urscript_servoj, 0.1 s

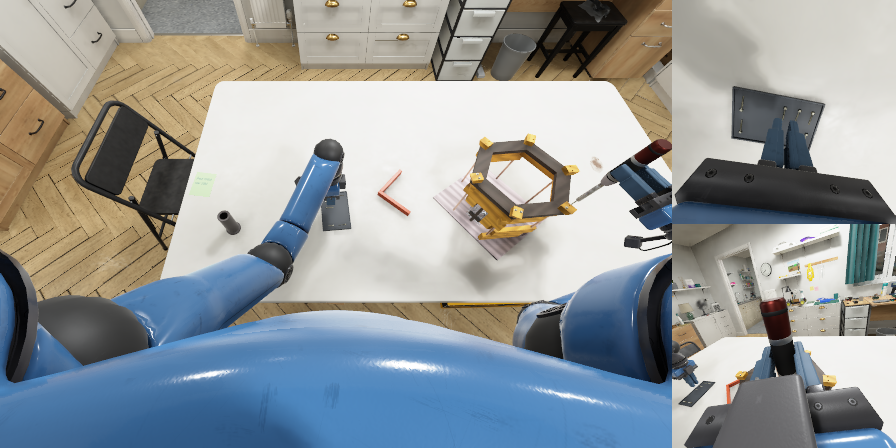R joints 72 27 86 91 -93 -68, 444 -616 363, 93 36 0, 36 -93 0, 29. L joints -23 26 71 0 -98 -62, 555 18 58, -1 0 -100, 100 9 -1, 9. Torso joints 681. Base. Head 0 64. Camera 92 -1 826, 44 0 -90, 0 -100 0
servoj([1.2568, 0.4641, 1.4944, 1.5932, -1.6155, -1.1827]) # right
rq_move(175) # right
servoj([-0.3932, 0.4616, 1.2381, 0.0029, -1.7017, -1.0835]) # left
rq_move(230) # left
set_torso([0.681])
set_base([0.000, 0.000, 0.0000])
set_head([0.0010, 1.1187])

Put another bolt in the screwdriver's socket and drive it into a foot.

servoj([1.2564, 0.4641, 1.4912, 1.5946, -1.6144, -1.1862]) # right
rq_move(255) # right
servoj([-0.3941, 0.4597, 1.2275, 0.0028, -1.6894, -1.0913]) # left
rq_move(229) # left
set_head([0.0038, 1.1187])
